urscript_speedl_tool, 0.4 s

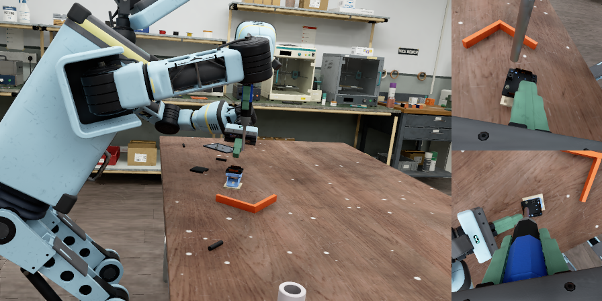R 77 156 1282, 0 100 0, -18 0 -98, 33. L 59 323 1315, -15 51 -85, -99 -4 15, 0. Base. Camera 422, 2 23 97, 100 -7 0

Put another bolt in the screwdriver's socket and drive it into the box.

speedl(in_tool([-0.001, 0.000, -0.004, 0.00, 0.00, 0.00]), a=5) # right
rq_move(252) # right
speedl(in_tool([-0.064, 0.025, -0.137, 0.09, -0.25, -1.07]), a=5) # left
rq_move(255) # left
set_base([0.000, 0.000, 0.000])
